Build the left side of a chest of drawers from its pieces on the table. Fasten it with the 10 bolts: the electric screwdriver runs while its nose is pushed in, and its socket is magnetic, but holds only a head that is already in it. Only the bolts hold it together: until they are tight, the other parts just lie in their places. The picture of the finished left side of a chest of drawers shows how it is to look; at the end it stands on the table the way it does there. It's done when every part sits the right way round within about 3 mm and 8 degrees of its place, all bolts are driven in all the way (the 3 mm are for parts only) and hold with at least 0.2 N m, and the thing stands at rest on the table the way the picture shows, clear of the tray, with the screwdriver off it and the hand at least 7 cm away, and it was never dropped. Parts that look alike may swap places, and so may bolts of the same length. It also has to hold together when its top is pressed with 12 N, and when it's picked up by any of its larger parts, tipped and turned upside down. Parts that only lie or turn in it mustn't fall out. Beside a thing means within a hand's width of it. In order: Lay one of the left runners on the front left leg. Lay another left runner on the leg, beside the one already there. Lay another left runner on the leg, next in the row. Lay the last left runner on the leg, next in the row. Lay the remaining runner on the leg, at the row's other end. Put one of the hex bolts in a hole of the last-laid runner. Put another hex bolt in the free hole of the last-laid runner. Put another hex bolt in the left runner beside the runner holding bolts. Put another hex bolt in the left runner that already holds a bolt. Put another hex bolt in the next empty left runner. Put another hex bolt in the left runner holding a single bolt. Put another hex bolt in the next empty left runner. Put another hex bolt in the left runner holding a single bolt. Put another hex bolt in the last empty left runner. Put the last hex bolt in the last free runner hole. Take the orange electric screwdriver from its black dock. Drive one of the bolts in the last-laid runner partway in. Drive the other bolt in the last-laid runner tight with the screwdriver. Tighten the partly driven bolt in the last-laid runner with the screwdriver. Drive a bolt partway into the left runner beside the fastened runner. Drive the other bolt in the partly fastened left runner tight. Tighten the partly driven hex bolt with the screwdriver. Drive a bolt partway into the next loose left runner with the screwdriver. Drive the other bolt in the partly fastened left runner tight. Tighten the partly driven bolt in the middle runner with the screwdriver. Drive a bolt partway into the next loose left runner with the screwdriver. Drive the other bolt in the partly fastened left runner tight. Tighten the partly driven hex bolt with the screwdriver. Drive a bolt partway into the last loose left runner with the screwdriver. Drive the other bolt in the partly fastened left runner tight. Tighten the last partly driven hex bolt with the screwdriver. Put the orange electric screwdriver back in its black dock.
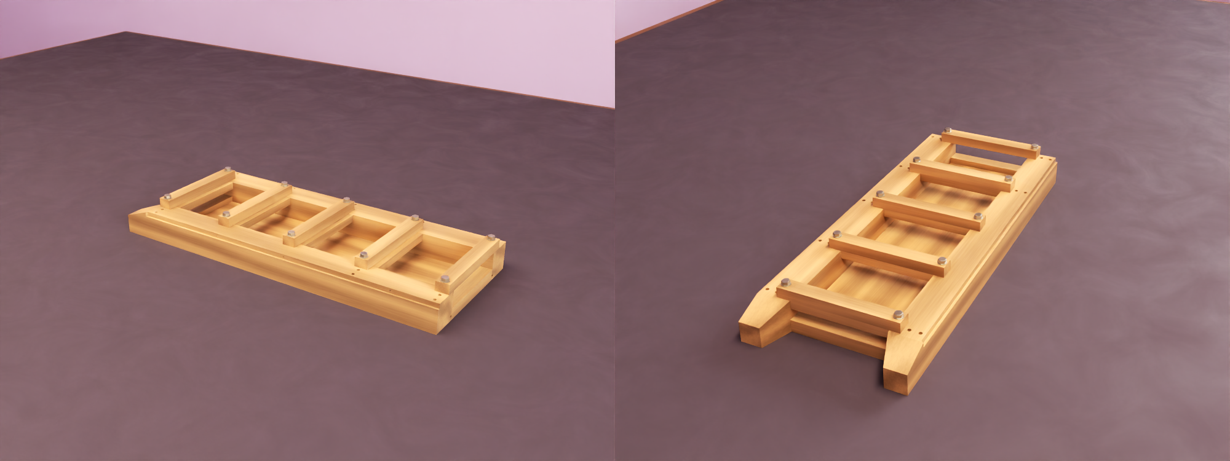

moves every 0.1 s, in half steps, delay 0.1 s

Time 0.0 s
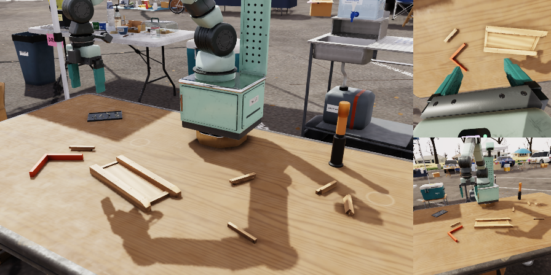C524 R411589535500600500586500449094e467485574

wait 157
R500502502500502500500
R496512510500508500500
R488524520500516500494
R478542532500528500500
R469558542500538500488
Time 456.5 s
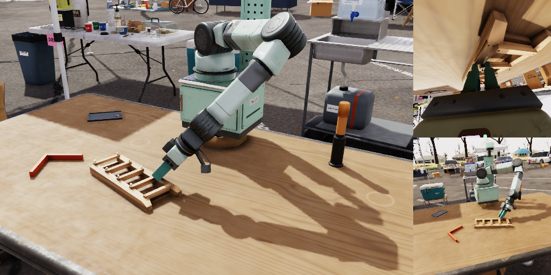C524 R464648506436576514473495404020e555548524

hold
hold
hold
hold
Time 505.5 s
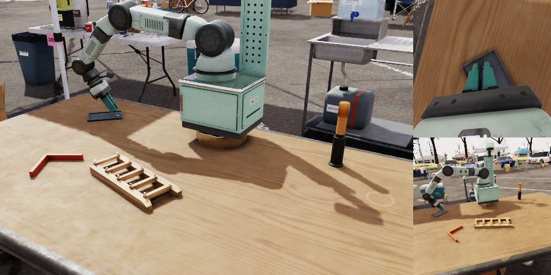C524 R399650658550586496492500400012e424545634

R510518498
R504514500
hold
hold
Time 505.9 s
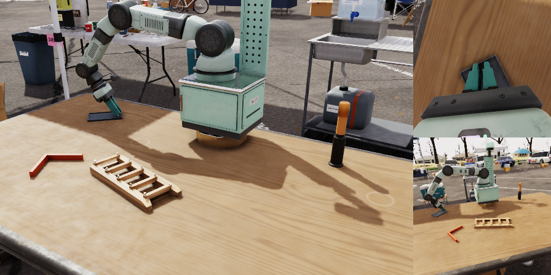C524 R402653657550586496493500400012e424545633

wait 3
R500504500
R500508500
R500510500
R500508500
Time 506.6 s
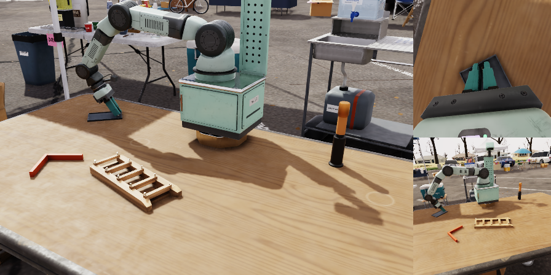C524 R402654657550586496493500400012e423546633

R500500500
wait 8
R500500500500500500495
hold
hold
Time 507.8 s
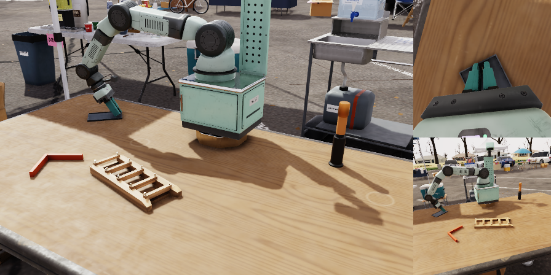C524 R402654657550586496493500400012e423546633

hold
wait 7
R500494500500498500500
R500484500500496500500
R500480500500486500500
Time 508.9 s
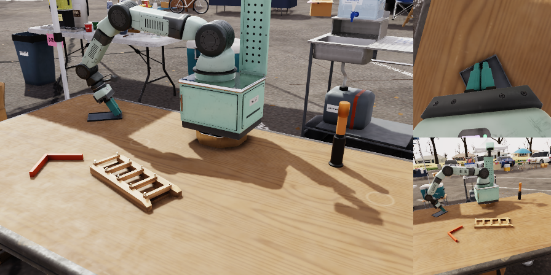C524 R402654657550586497494500400007e424545633

R500488502500468500500
R500496504500456500500
R500498506500452500500
R500500506500454500500
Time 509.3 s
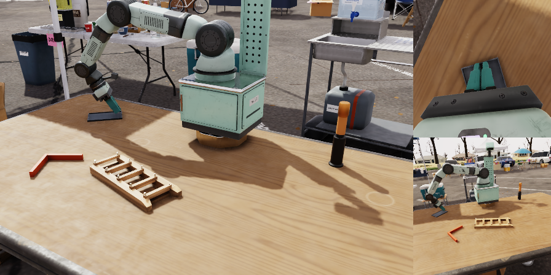C524 R402651658550586507515500401007e423541630

R498502504500454500500
R498502504500456500500
R498502504502460500500
R498508502502472500500
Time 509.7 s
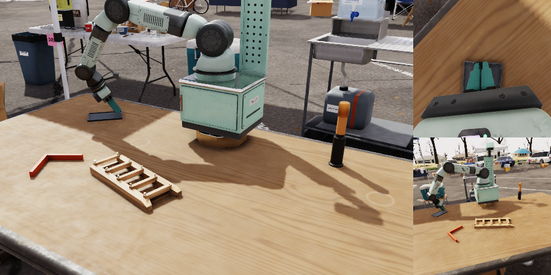C524 R402651659545586523547499412007e423537624

R498514502500486500500
R500516500
R500510500
hold
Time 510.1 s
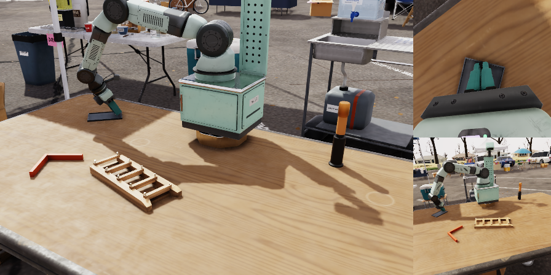C524 R401654659541586530559500419007e422538622

hold
hold
hold
R500500500500500500507
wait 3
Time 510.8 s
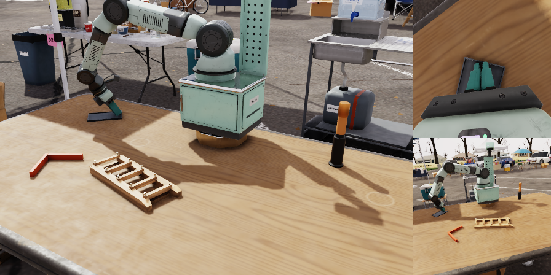C524 R401654659541586530559500419007e422538622

hold
hold
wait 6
R498490498502500498500
R494476498504500494503
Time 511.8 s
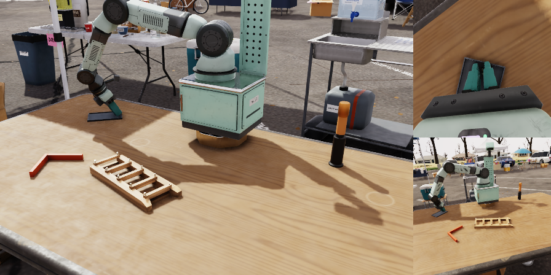C524 R401654659541586530559500419014e422538622

R480474490510500486500
R466480478518500476500
R462488469522500470497
R466494474520500472500
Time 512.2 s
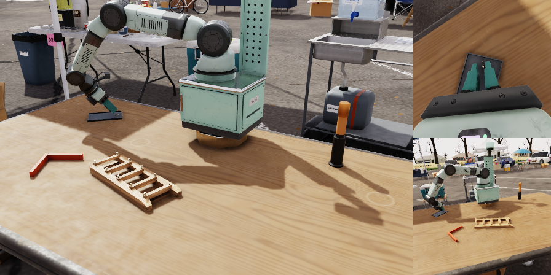C524 R396649656552577538559500419017e420543617

R476496482516500478500
R484498486512500484500
R490500492
hold
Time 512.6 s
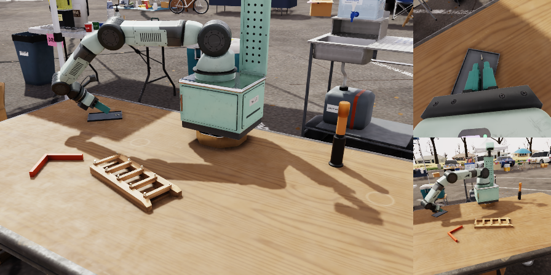C524 R391648652562564545559500419011e417559611

R500498500
hold
R500500500
hold
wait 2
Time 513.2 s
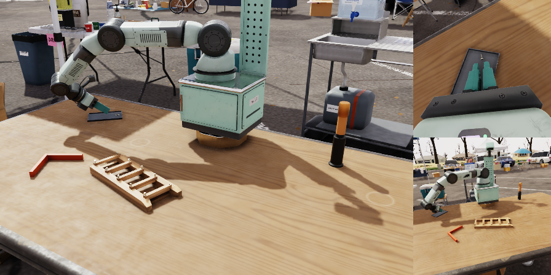C524 R391648652562564545559500419011e417560610

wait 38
R502500500
R510502508500502500500
R520502514
R528502520500502500500
R530504522500504500500
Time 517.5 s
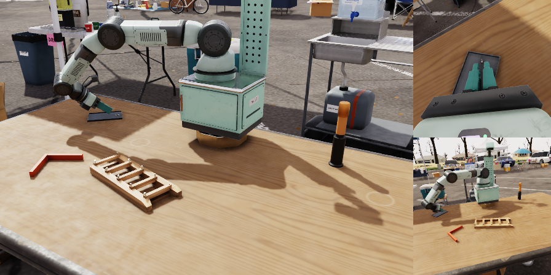C524 R394649654562564545558500419011e417558611

R530508524
R526510520500502500500
R516514512
R508514504
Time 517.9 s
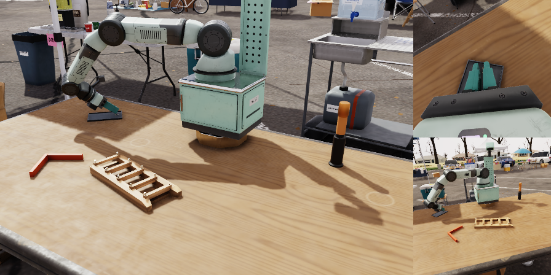C524 R400650659563564543556500417011e417555613

R502510500
hold
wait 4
R500502500
R500506500
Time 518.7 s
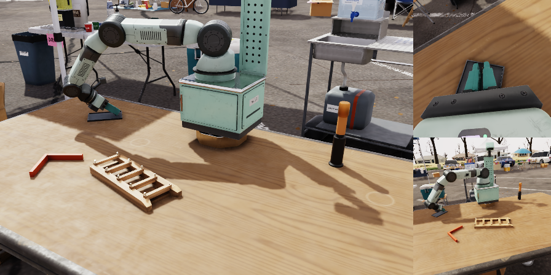C524 R401652659563564543556500417011e417557614

R500510500
R500510500
R500506500
R500500500
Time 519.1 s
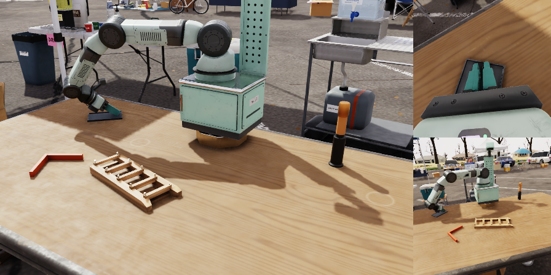C524 R401653659563564543556500417011e417558614

hold
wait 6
R500502500500500500489
hold
hold
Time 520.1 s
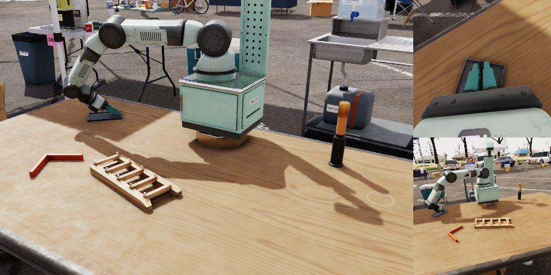C524 R400653659563564543556500417011e417558614

hold
hold
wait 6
Re498502492
hold
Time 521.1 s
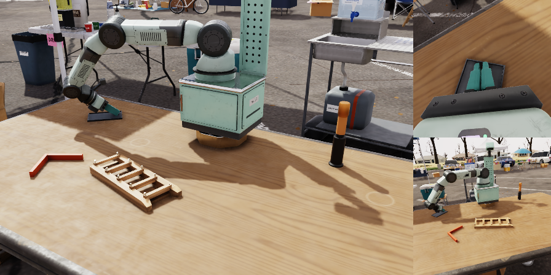C524 R400653659563564543556500417006e417558614

hold
hold
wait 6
R502494498
R504476496
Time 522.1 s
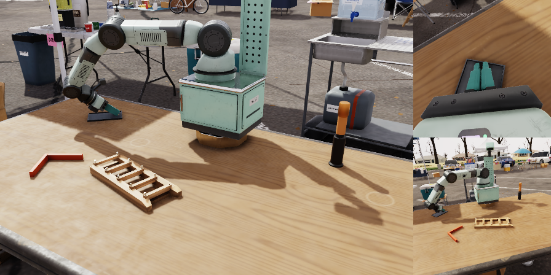C524 R401653659563564543556500417006e417558613

R506460480498502504500
R511450454496504508500
R517452430492504510500
R523458416490506512500
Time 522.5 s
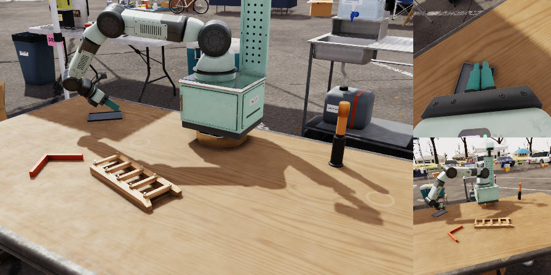C524 R402645652561568541555501417006e418548610

R527466406490508514500
R525470400490508516500
R519472396490508516500
R513476390488508518500
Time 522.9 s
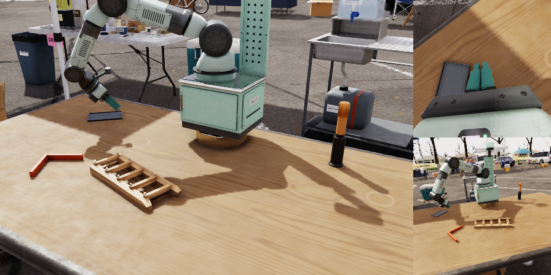C524 R408637631555577533551500414006e422529601

R507484394488508518500
R505490394488510520500
R505496392488510522500
R505498396488510522500
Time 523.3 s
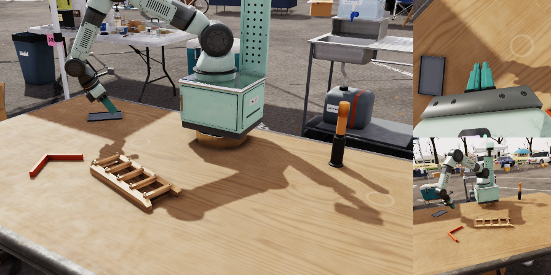C524 R410634608544587523545500411006e429517593

R507498396488510522500
R513500396488510522500
R519502394488510524500
R523502392490510524500
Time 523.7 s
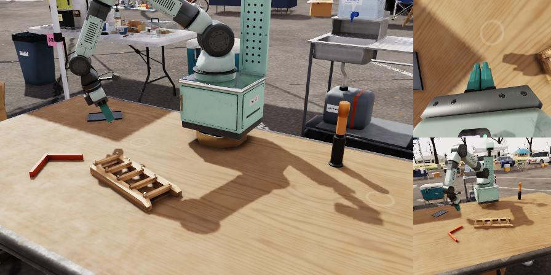C524 R412634585530595512539499408006e435509586

R529500392490510524500
R537498400490510524500
R545498403490510524500
R549500407492510524500
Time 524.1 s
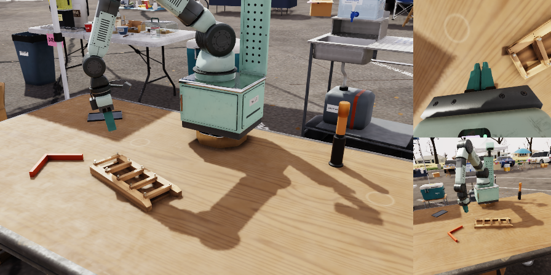C524 R419634562513599503532499405006e443503576

R553502409492510524500
R553502413492510524500
R557502417492508522500
R567502417494508524500
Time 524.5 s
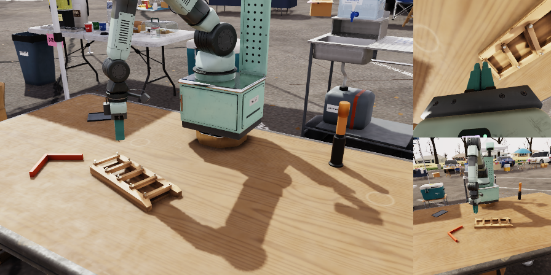C524 R431635543495600497524498403006e455499561

R571502425494510524500
R577504431494510524500
R581504431496510524500
R579502429496508522500
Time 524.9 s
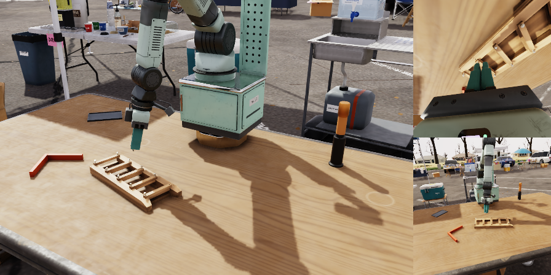C524 R446635527477597494518498402006e476499543

R577502425496508522500
R573500423498508522500
R569500425498508522500
R567506425498506520500
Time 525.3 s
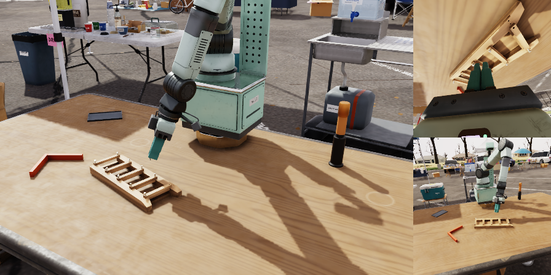C524 R462636511461592494511498401006e512506529

R563512429498506518500
R551522443498504516500
R535528458498502512500
R516528478
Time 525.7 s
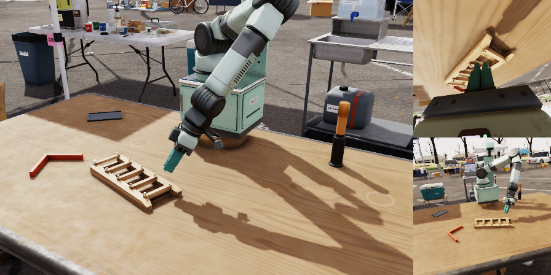C524 R474639497449586494507498400006e548525528

R506524490
R500514496500500500500
hold
hold
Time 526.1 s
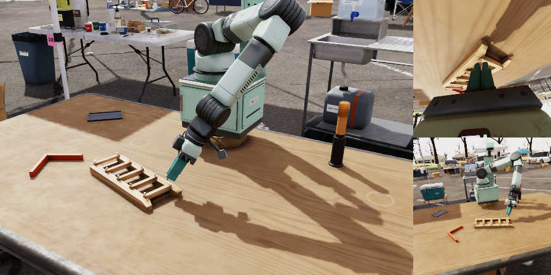C524 R475643495448585494507497400006e553533527

hold
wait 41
R504506500
R510512500
R508512500
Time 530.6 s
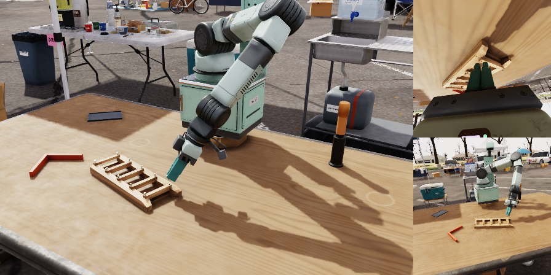C524 R476644495448585494507497400006e553533527

R504510500
hold
hold
hold
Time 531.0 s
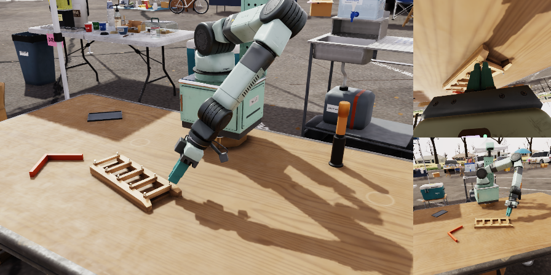C524 R477645495448585494507497400006e554535527

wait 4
R500502500
R500504500
R500506500
R500508500
R500506500
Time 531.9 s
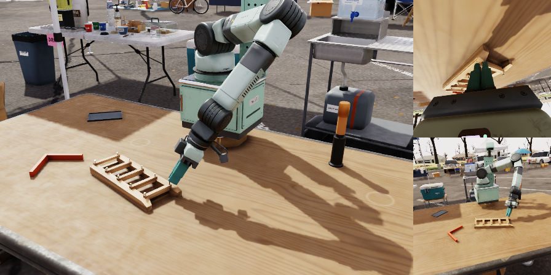C524 R477646495448585494507497400006e554535527

R500506500
R500506500
R500506500
hold
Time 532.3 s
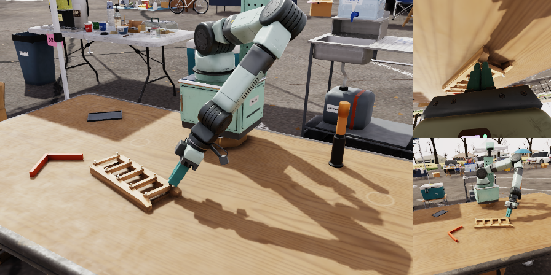C524 R477648495448585494507497400006e553536526

R500502500
hold
hold
hold
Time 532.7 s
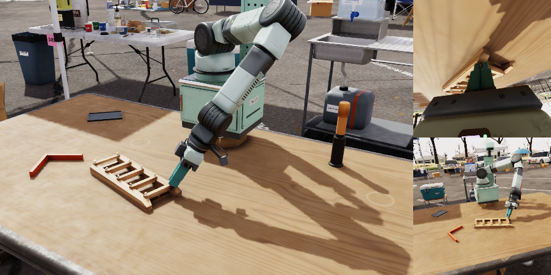C524 R477648495448585494507497400006e553537526

hold
hold
hold
Re490492496
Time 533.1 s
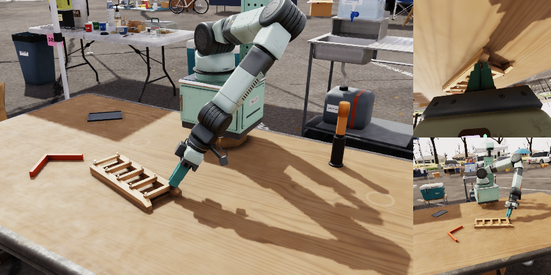C524 R477648495448585494507497400006e553537526

R500500500500500500515
R500502500500500500507
hold
R500500500
